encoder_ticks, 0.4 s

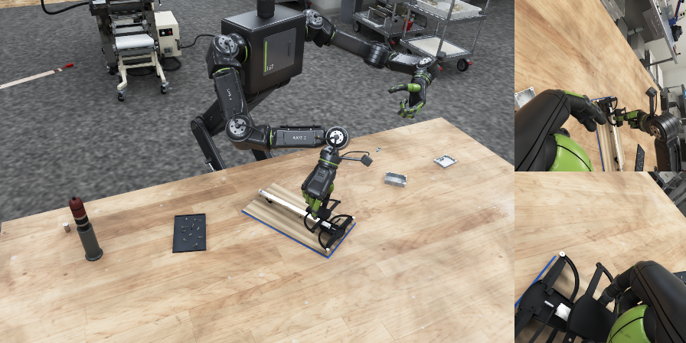R joints 59 27 -53 72 19 -110 103, 592 -299 65, 4 0 -100, 20 -98 1, 24, tips 15 19 124, 15 73 125, 7 45 63, -10 43 56, -22 42 51. L joints 56 45 -44 81 123 -62 52, 540 119 260, -34 -94 -1, -81 29 50, 65, tips 16 -7 125, 24 -87 126, 6 -86 125, -10 -40 66, -21 -39 59. Torso joints 362. Base. Camera 1116 -1031 907, -58 53 -62, 67 74 1
2717,2350,1448,2872,2262,801,3216,24,15,19,124,15,73,125,7,45,63,-10,43,56,-22,42,51,2681,2556,1544,2973,3448,1345,2645,65,16,-7,125,24,-87,126,6,-86,125,-10,-40,66,-21,-39,59,362,0,0,2048

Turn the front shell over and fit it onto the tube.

2737,2315,1451,2788,2250,856,3212,9,15,28,123,17,64,124,7,45,63,-10,42,56,-21,42,51,2681,2556,1544,2972,3448,1344,2645,65,16,-7,125,24,-87,126,6,-86,125,-10,-40,66,-21,-39,59,362,0,0,2048
